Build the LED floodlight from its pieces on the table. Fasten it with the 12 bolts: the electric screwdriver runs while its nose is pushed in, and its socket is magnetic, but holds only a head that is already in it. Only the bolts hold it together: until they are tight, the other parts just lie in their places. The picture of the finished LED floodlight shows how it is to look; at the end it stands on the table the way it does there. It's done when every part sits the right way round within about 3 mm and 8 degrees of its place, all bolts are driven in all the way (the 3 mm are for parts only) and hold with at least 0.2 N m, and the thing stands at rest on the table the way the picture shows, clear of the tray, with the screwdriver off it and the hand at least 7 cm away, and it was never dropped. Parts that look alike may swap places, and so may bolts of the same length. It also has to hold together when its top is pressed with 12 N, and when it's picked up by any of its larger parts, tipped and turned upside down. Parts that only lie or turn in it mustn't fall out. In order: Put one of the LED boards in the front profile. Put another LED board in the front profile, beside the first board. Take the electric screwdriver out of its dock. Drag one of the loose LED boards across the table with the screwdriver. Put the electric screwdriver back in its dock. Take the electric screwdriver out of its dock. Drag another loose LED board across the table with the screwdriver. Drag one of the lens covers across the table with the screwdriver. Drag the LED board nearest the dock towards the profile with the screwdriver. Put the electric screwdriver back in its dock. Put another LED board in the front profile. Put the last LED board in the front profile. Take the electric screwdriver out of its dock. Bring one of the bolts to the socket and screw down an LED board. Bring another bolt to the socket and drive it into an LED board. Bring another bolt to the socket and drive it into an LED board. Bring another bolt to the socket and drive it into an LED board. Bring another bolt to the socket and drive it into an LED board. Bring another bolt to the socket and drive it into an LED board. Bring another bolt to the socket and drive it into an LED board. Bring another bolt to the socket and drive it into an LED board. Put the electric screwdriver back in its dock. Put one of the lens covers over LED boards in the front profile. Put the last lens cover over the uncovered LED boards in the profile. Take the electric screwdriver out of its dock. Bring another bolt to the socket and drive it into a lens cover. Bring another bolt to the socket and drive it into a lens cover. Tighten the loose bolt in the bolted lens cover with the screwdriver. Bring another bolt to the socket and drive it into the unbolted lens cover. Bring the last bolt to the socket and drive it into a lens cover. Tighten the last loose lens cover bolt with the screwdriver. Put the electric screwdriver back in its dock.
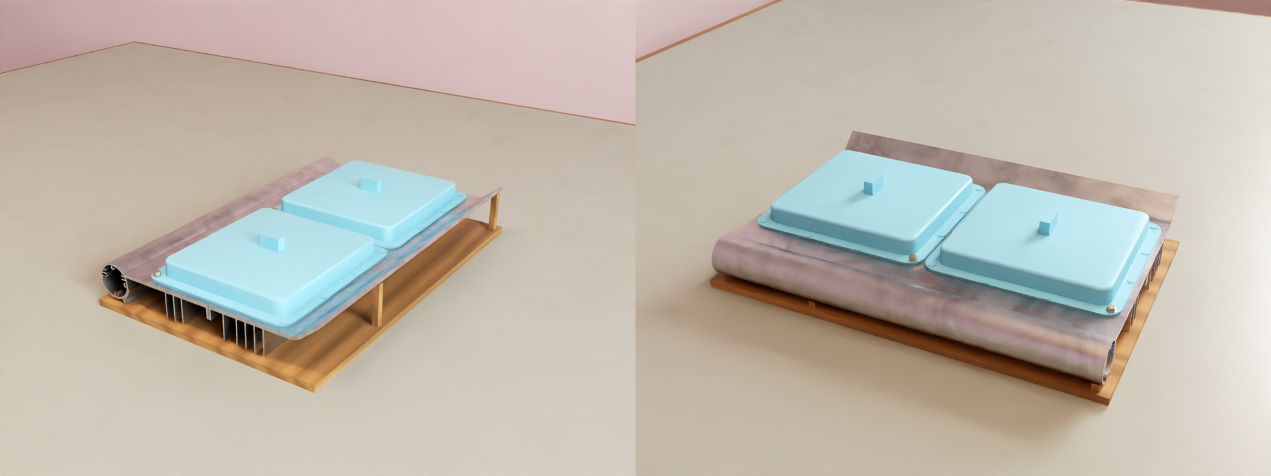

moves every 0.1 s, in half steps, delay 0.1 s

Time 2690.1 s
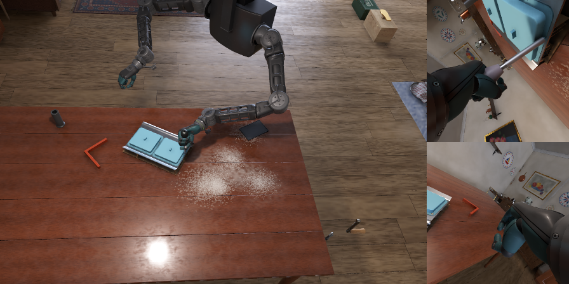C553 R406817567472591468440458432003t517534606i518560608m506543574r490540566e426760688 L492814467491507401599495491000t536437603i520465571m505466570r491469565e606778519

hold
hold
Lm500489490
hold
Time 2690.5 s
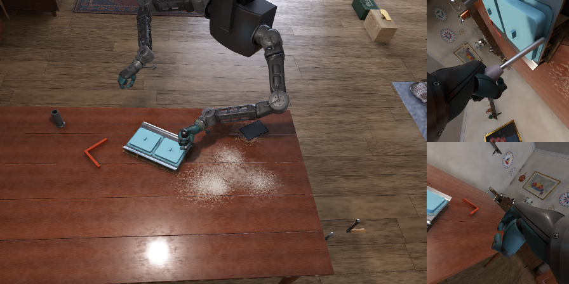C553 R406817567472591468440458432003t517534606i518560608m506543574r490540566e426760688 L492814467491507401599495491000t536437603i520465571m506466570r491469565e606778519

hold
hold
hold
hold
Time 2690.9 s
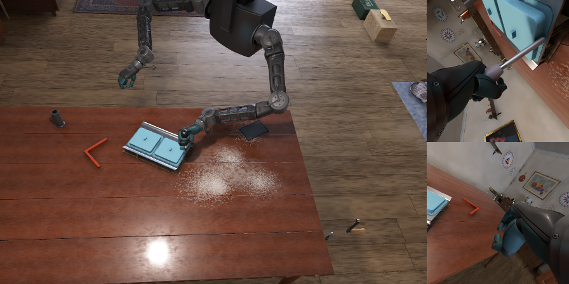C553 R406817567472591468440458432003t517534606i518560608m506543574r490540566e426760688 L492814467491507401599495491000t536437603i520465571m506466570r491469565e606778519

hold
hold
hold
hold
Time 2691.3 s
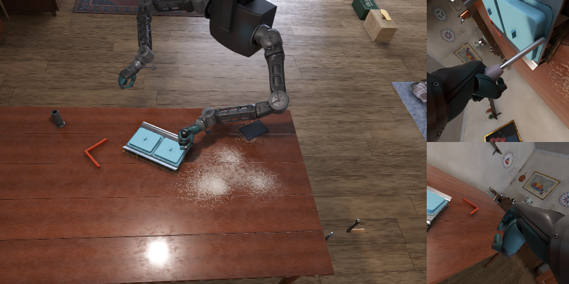C553 R406817567472591468440458432003t517534606i518560608m506543574r490540566e426760688 L492814467491507401599495491000t536437603i520465571m506466570r491469565e606778519

Lm499489490r500489489
Li501490487
hold
Lr499490488
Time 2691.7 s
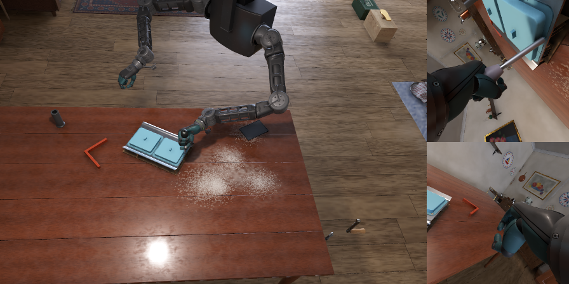C553 R406817567472591468440458432003t517534606i518560608m506543574r490540566e426760688 L492814467491507401599495491000t536437603i519465571m505466571r491469565e606778519

hold
Li502491486
Lm500489490
hold
